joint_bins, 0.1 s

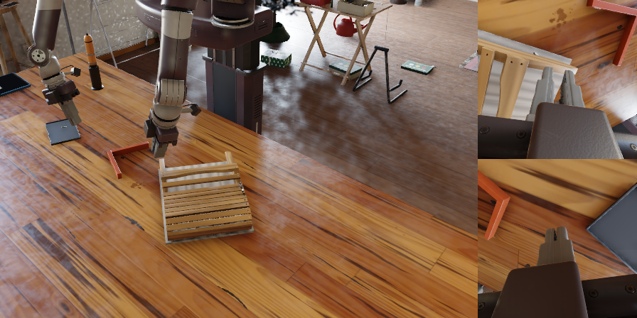R joints 2 50 53 53 34 37 -58, 454 -132 89, -10 34 -93, 41 -84 -35, 2. L joints 22 42 46 71 36 35 -77, 423 250 135, -2 -37 -93, -38 -86 35, 13. Torso joints 833. Base. Camera 1026 1089 825, -60 -55 -58, -67 74 0

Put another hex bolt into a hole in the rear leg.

127 130 123 131 135 130 155 1 121 126 131 125 135 133 109 35 128 128 128 128
